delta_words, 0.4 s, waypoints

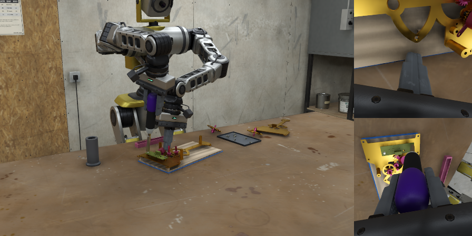R -76 260 1104, -12 95 29, -82 -26 51, 34. L -38 431 1241, -15 98 -16, -87 -21 -45, 0. Base. Camera 450, 0 25 97, 100 1 0

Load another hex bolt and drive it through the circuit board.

R down 1 near 2 tipaway 0 close 34 L right 3 down 19 away 2 tipaway 1 B500500500
